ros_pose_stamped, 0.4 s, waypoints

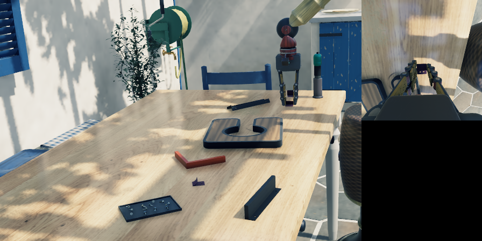R 388 15 84, 0 -1 -100, -100 -9 0, 28. Base. Camera 6 2071 591, 37 -89 -26, -93 -36 -8
pose: {position: {x: 0.3881, y: 0.0150, z: 0.0843}, orientation: {x: 0.738, y: -0.675, z: 0.001, w: 0.004}}
gripper: {position: 0.0283}
base: {forward: 0.0000, left: 0.0000, turn_left: 0.000}

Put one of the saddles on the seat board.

pose: {position: {x: 0.4187, y: 0.0768, z: 0.0748}, orientation: {x: 0.767, y: -0.641, z: -0.006, w: 0.002}}
gripper: {position: 0.0000}
base: {forward: 0.0000, left: 0.0001, turn_left: -0.001}
